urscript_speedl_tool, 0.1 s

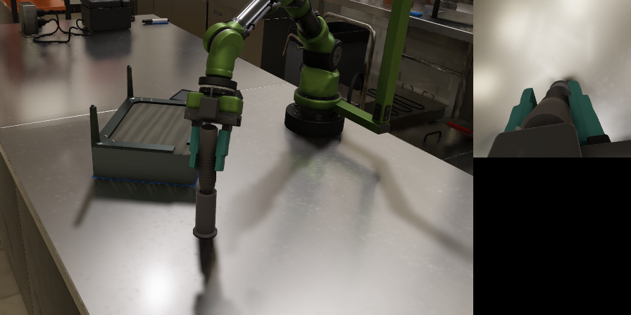R -29 447 873, -8 90 -43, -97 2 24, 37. Camera 604, 2 44 90, 100 -5 0

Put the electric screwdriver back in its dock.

speedl(in_tool([0.000, 0.000, 0.000, 0.00, 0.00, 0.00]), a=5)
rq_move(184)
